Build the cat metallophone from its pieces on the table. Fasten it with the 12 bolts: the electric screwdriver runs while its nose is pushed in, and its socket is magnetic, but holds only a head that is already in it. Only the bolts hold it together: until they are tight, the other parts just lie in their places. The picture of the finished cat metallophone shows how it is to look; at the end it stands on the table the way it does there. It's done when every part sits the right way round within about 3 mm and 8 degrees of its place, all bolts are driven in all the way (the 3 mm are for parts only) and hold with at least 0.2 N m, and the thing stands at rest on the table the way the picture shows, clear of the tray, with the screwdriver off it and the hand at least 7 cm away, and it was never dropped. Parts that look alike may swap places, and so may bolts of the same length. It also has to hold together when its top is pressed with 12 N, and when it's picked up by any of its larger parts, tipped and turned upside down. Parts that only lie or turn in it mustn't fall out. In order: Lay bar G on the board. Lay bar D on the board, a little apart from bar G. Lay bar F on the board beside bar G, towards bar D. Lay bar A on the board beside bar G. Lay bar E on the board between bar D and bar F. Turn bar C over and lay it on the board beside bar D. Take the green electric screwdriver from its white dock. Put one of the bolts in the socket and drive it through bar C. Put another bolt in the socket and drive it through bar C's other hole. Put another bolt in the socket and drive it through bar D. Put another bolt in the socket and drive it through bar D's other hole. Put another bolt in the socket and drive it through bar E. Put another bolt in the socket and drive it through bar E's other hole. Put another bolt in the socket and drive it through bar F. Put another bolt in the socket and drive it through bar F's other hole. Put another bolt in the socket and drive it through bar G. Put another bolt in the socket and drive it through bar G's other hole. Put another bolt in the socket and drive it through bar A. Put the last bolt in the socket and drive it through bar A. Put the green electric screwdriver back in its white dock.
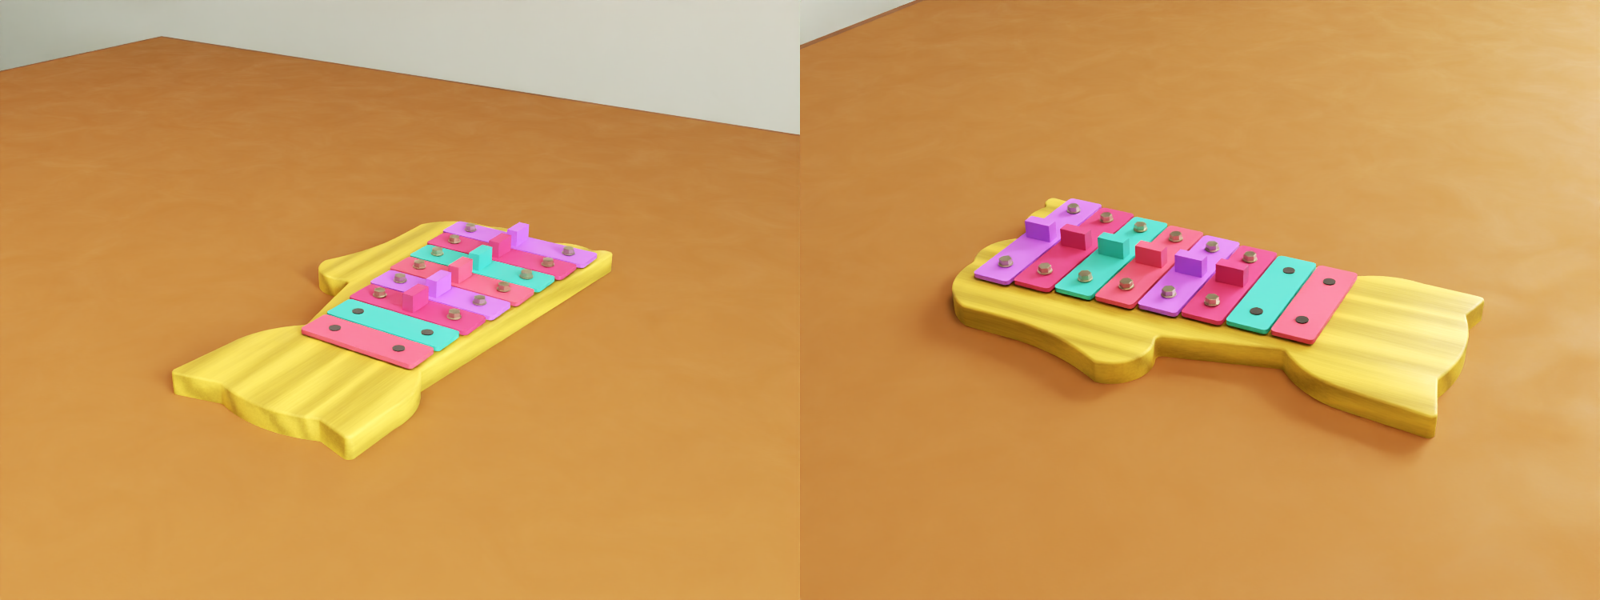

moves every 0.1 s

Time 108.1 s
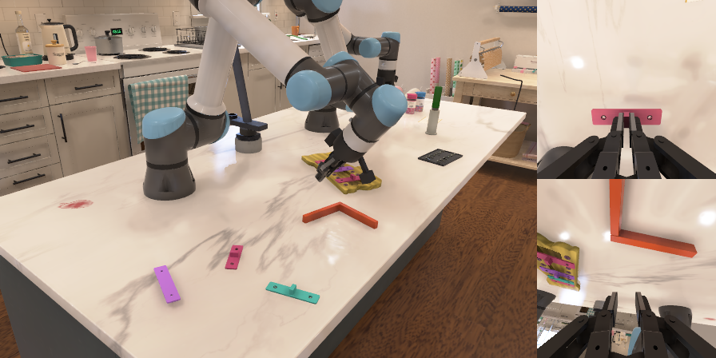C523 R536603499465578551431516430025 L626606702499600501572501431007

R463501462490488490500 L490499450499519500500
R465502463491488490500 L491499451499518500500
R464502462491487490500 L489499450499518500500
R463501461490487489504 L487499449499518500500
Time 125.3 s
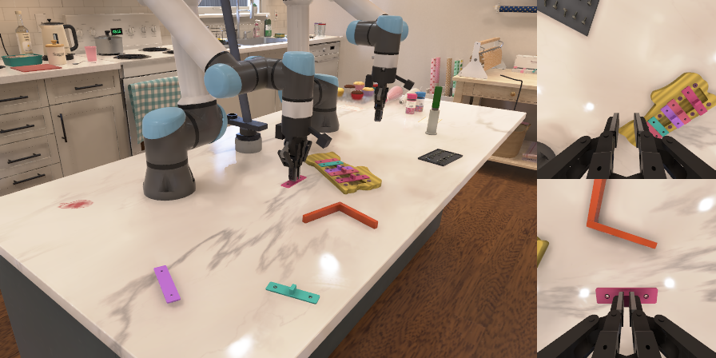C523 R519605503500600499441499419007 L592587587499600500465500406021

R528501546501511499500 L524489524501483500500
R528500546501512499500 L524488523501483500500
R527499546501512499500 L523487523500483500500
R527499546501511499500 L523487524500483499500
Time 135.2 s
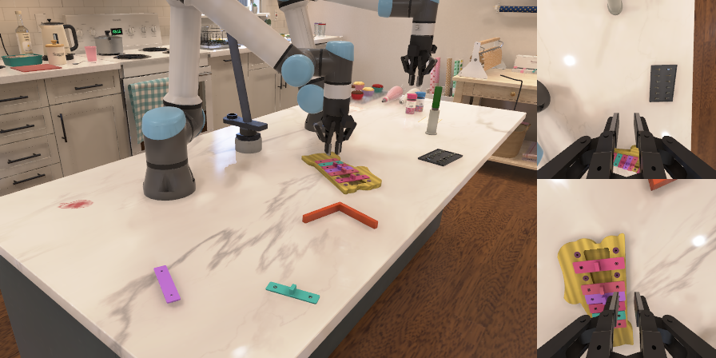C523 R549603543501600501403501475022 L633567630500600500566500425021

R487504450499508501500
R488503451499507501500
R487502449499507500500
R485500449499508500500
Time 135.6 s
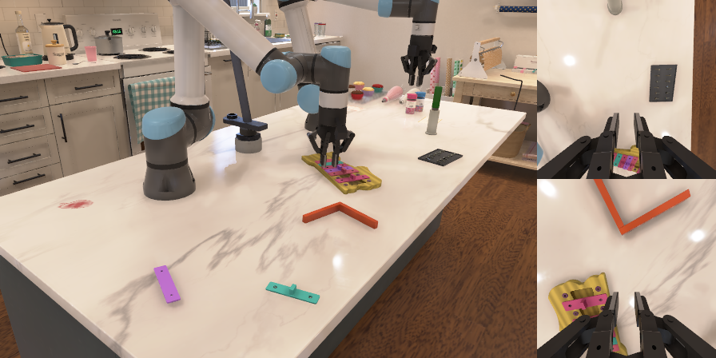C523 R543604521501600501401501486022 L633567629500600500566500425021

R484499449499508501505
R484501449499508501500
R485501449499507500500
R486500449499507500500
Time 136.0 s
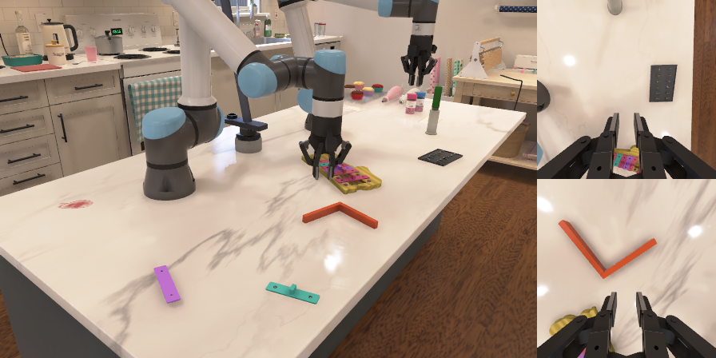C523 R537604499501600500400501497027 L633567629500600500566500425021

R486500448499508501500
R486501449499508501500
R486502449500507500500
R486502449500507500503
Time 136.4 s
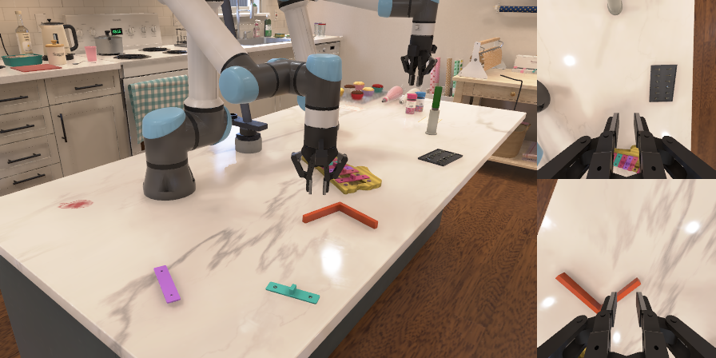C523 R531604476501600501400500509027 L633567629500600500566500425021

R485502449499508501500
R485502449499508501500
R486501449499507500497
R487500449499507500500
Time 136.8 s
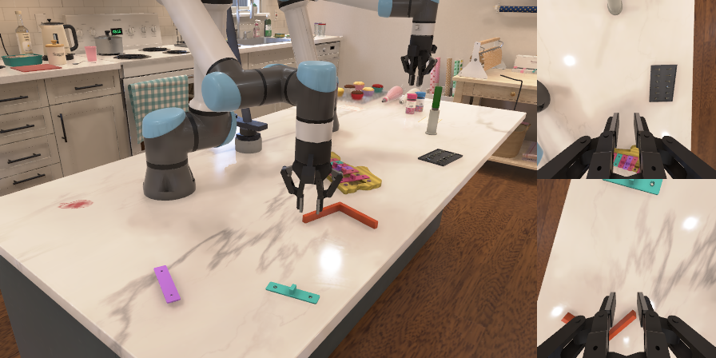C523 R524604454500600501402500520026 L633567629500600500566500425021

R488500449499507500500
R487501449499508500500
R487500450499507500500
R487501449499507501500
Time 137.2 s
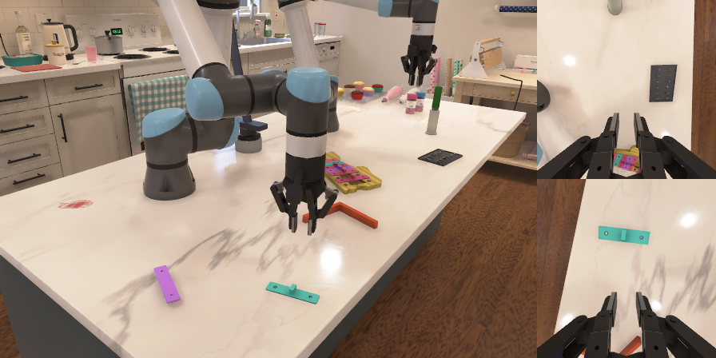C523 R519604431501600501405500531027 L633567629500600500566500425021

R486508452499507501504
R487518459499506500500
R491528472500504500496
R497532488500502500500
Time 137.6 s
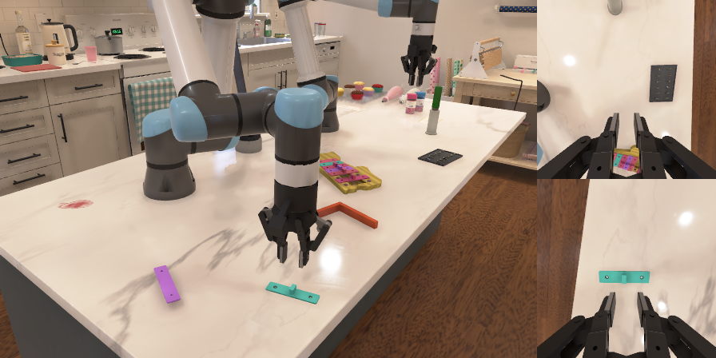C523 R514610414500600501408500539031 L633567630500600500566500425021

R500528497
R501519500
R502509501
R501503501499500500500
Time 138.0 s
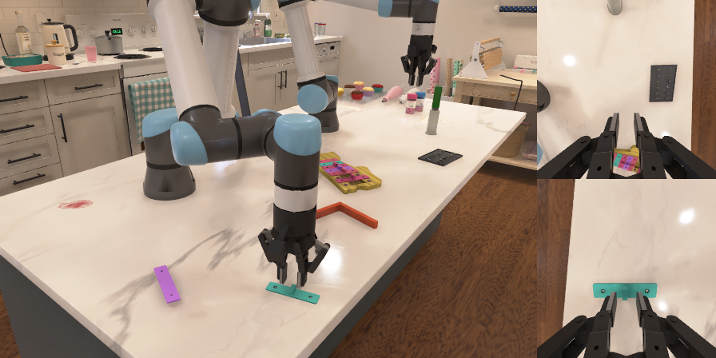C523 R514620413500600501408500540028 L633567629500600500566500425021

hold
hold
hold
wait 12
R500503500
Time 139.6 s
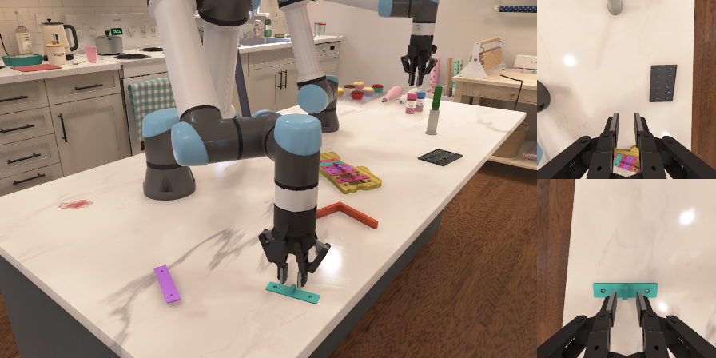C523 R514620413500600500408500540028 L633567630500600500566500425021

R501507499
R501509499
R501507499
R500504500
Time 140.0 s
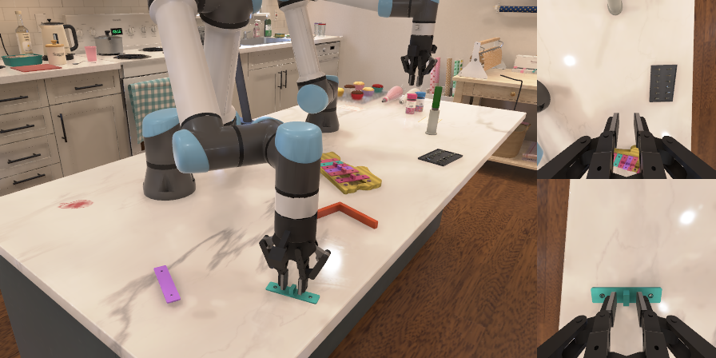C523 R514624412500600500408500540028 L633567629500600500566500425021

hold
hold
R500500499500500500472
hold
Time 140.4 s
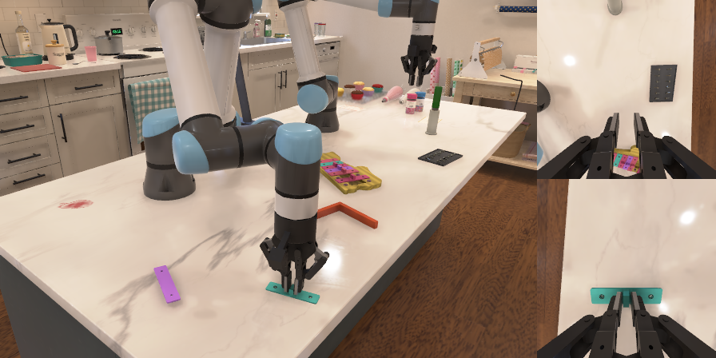C523 R514624412500600500408500540007 L633567629500600500566500425021

R500500500
hold
hold
hold
R500500500500500500500
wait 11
R500498500
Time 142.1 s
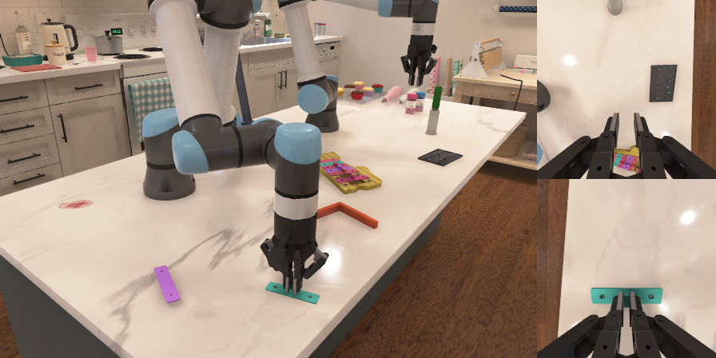C523 R514624412500600500408500540007 L633567629500600500566500425021

R500492501
R501482501
R502470503
R505464510500499500500
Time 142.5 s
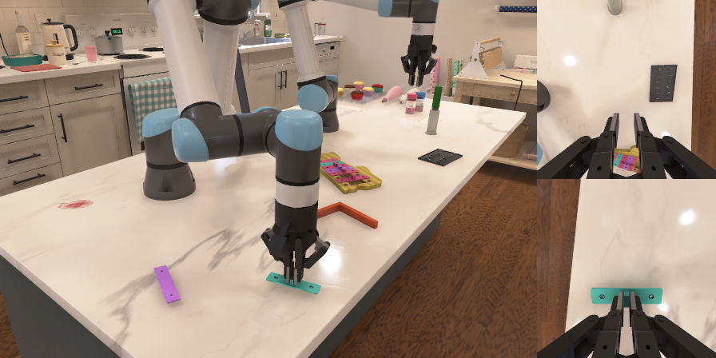C523 R514617413500600500408500540007 L633567629500600500566500425021

R510467525500496500500
R515478537501493500500
R517488545500492500500
R517495548500492500500
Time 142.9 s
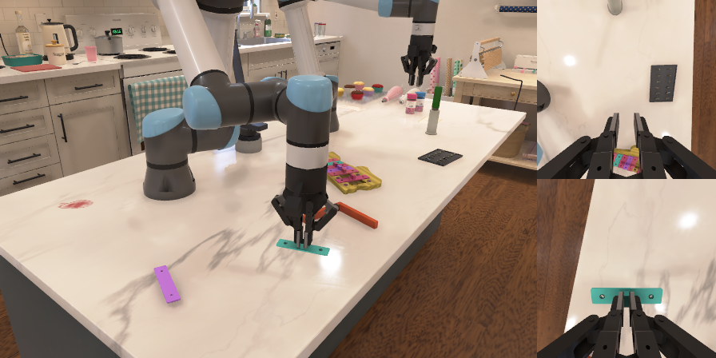C523 R519606425500600499406501533007 L633567629500600500566500425021

R517498549501492500500
R517499547501492500500
R518499548501492500500
R517499546501492500500
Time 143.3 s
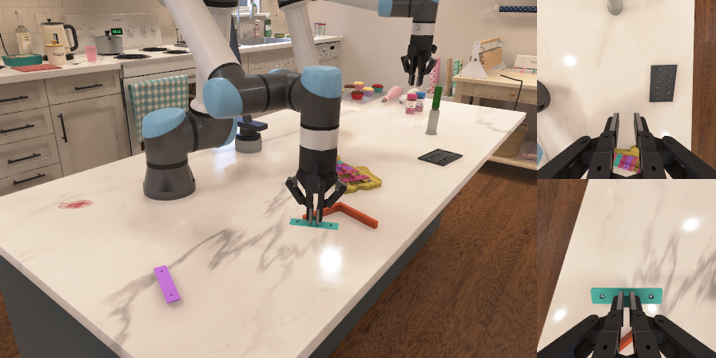C523 R528606449500600500402500520007 L633567629500600500566500425021

R518499547500492500500
R518499548500492500500
R518498549500492500500
R518499550501492500500
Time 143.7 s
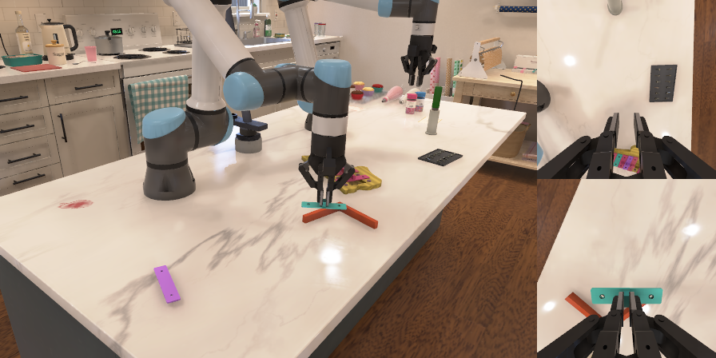C523 R535605470500600499400500508007 L633567629500600500566500425021

R518500550501491500500
R518501549501491500500
R518500550501492499500
R518499551501492499500
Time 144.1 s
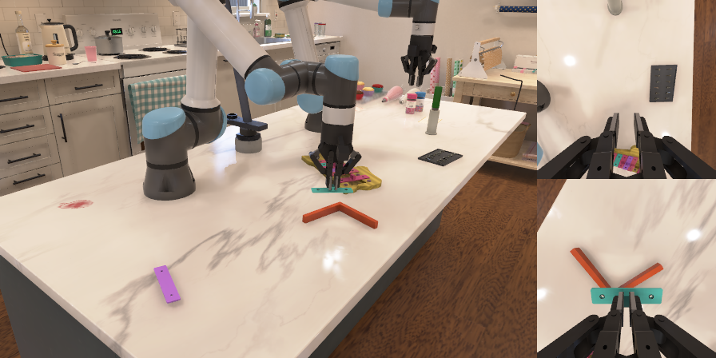C523 R543605492500600499400500495007 L633567629500600500566500425021

R519499550501492499500
R519499549501492500500
R518498548501492500500
R518498549500492500500
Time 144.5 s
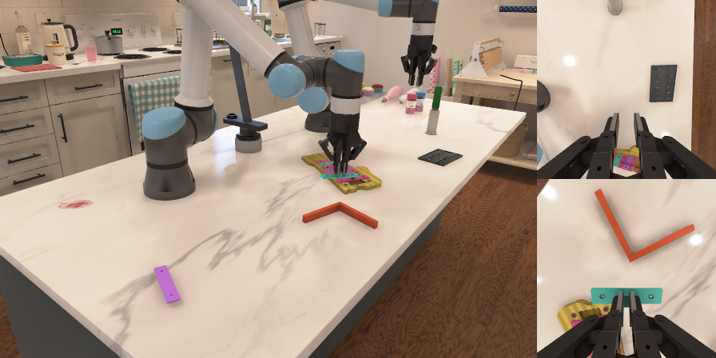C523 R551604514500600499402500482007 L633567629500600500566500425021

R518499549500492500500
R518499549501492499500
R517500549501492499500
R516505546501492500500
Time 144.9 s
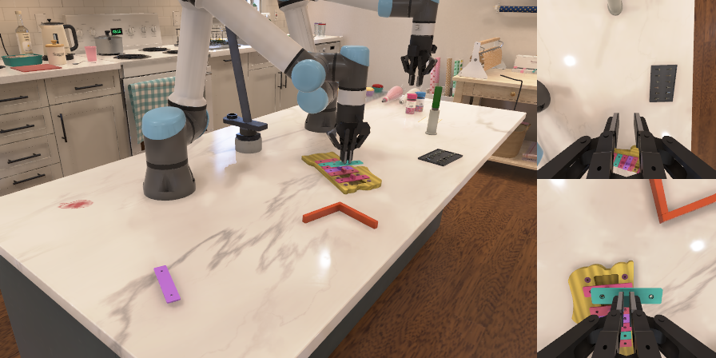C523 R559604537500600499405500470007 L633567629500600500566500425021

R514516538501493500500
R511526528501495499500
R506528514
R502524503
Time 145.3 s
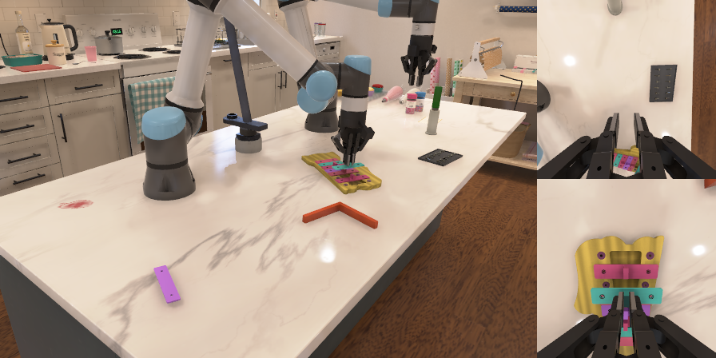C523 R563612549500600499407500463007 L633567629500600500566500425021

R500517498
R500509498
R500503499500500500500
hold
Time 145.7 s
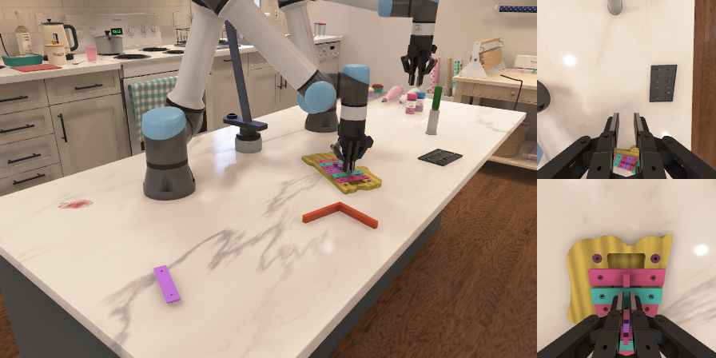C523 R563619549500600500407500463007 L633567630500600500566500425021

R500500500
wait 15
R500502500
R500504500
R500504500
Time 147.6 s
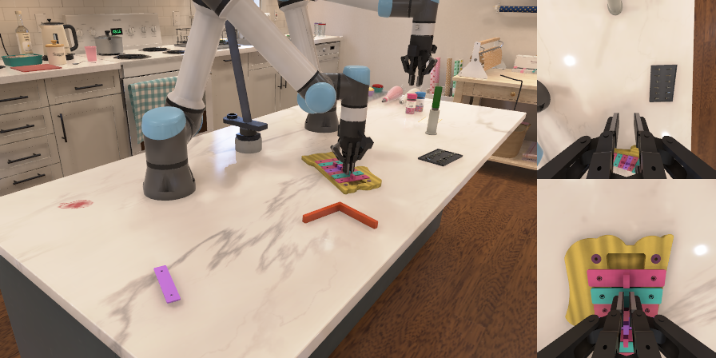C523 R563619549500600500407500463007 L633567629500600500566500425021

R500502500
R500501500
R500501500500500500514
hold
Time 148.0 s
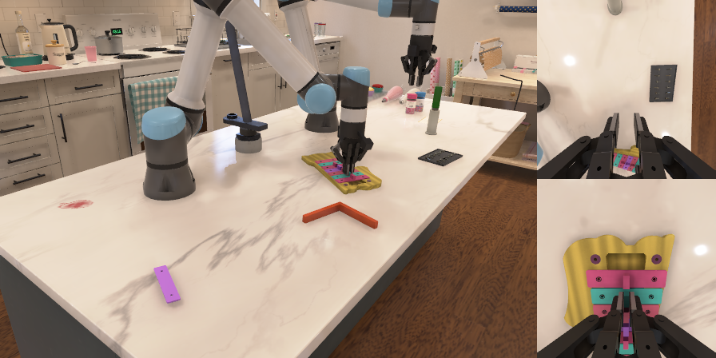C523 R563620549500600500407500463010 L633567629500600500566500425021

hold
hold
hold
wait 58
R500496499
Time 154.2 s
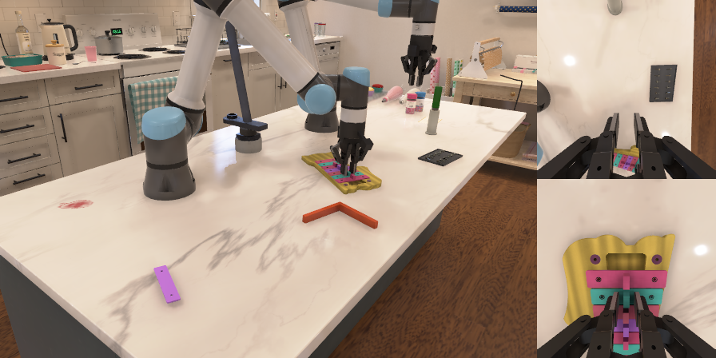C523 R563620549500600500407500463021 L633567629500600500566500425021

R500489499
R499478499
R498467496
R492464487500500500505
